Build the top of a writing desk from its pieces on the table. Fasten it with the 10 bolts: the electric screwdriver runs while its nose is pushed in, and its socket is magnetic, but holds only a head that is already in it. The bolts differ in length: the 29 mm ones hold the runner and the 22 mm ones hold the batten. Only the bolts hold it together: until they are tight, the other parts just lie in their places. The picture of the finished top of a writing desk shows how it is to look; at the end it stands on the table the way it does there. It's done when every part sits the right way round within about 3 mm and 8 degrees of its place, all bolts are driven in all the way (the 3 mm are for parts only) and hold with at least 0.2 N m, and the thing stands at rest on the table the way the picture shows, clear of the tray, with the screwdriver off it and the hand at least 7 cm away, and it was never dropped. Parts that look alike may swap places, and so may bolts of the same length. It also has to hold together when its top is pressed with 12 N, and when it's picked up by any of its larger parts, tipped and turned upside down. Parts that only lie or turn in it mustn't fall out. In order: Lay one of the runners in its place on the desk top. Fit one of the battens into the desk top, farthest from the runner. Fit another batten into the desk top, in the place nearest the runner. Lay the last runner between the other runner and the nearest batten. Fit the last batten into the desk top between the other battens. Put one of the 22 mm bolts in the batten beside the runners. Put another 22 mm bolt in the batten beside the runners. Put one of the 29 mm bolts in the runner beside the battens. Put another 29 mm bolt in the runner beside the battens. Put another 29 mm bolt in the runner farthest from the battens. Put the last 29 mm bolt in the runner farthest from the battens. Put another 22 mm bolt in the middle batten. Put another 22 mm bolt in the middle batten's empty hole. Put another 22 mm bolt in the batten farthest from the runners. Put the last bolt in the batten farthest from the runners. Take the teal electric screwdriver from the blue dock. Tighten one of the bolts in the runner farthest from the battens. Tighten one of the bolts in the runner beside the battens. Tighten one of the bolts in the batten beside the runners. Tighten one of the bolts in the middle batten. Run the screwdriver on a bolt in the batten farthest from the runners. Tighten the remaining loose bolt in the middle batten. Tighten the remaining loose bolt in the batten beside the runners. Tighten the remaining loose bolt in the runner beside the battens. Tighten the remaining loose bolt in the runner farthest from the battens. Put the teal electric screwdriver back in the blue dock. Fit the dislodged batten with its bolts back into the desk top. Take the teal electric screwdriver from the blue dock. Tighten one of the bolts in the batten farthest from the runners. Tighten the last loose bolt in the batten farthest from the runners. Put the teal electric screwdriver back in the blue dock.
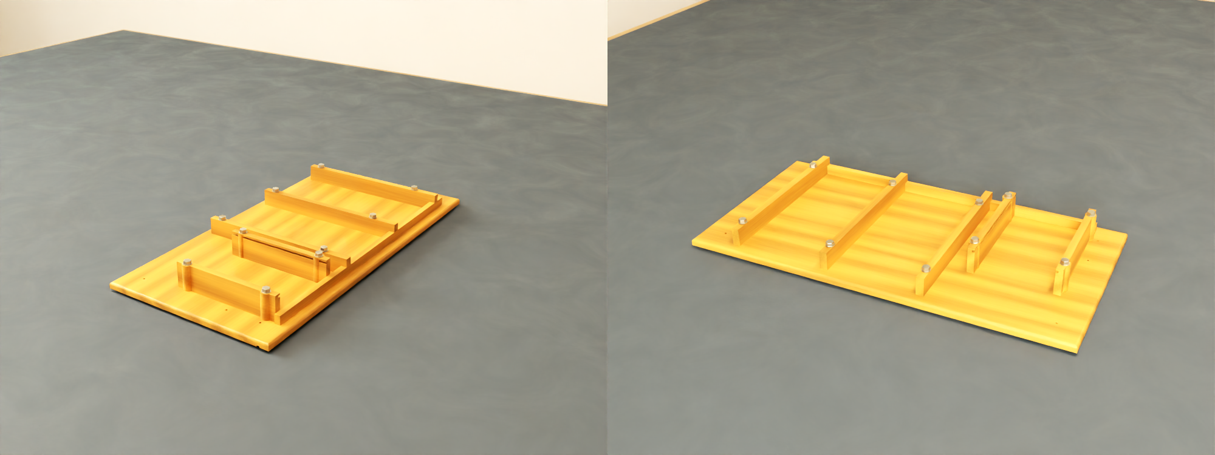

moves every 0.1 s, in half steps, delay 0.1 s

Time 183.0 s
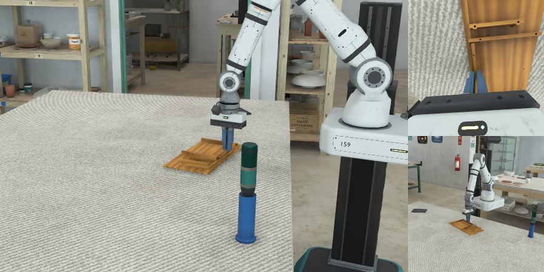C517 R521642656500600499408500540005e563499654

R497476502500480500500
R490478503500468500500
R485484506500456500500
R483490510500446500500
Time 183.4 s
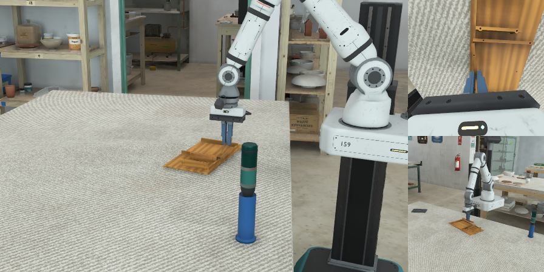C517 R519637657500600499402500519005e565497655

R481496511500440500500
R478498510500438500500
R477500508500436500500
R477500508500436500500
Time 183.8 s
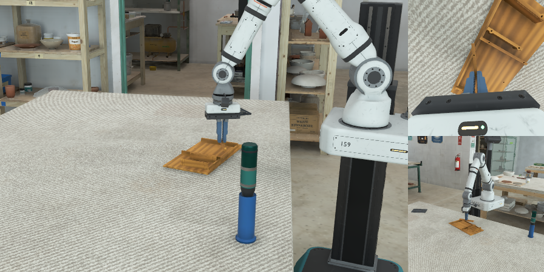C517 R515637660501600499402500480005e564498656

R480500509500438500500
R482500508500438500500
R482502508500436500500
R480502509501436502500
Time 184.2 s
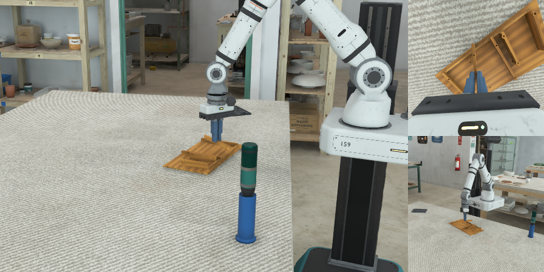C517 R511637662501600500422501438005e562500656

R481502511500444500500
R483500507500452500500
R489500504500464500500
R493500504498476501500
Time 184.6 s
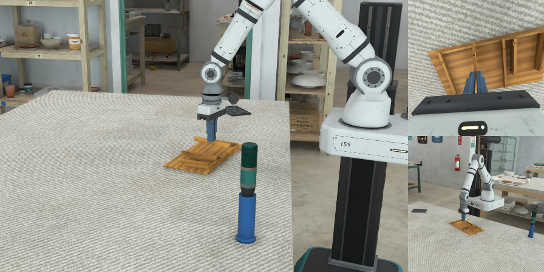C517 R506637664501600500454501411005e560502657

R495500503498488501500
R498500501500496500500
hold
hold
